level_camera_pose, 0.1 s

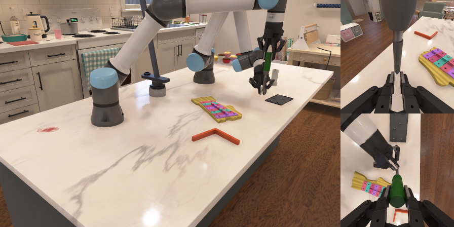R 469 236 1259, -1 100 -1, 71 0 -70, 29. L 471 418 1282, -14 52 -84, -99 -2 16, 12. Camera 516, 0 39 92, 100 -1 0
R617559565499600499571500430029 L618605571486552416401498516012

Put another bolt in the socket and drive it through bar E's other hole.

R617559565499600499571500430000 L618603572486553416401498515012
